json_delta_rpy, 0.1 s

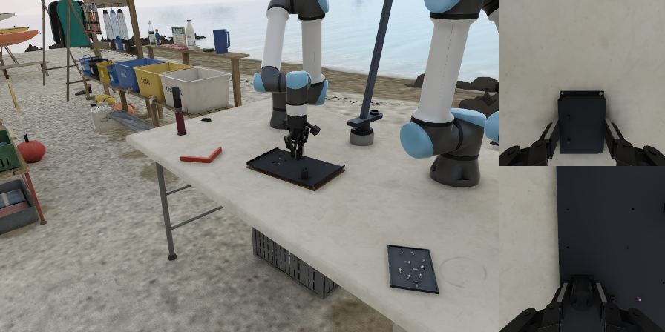R 338 -47 46, 0 0 -100, 99 17 0, 37. L 300 710 24, 1 0 -100, -7 100 0, 58. Camera 1263 898 590, -54 -73 -41, -79 61 -6

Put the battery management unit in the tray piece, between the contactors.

{"left": {"grip": 0.57}}
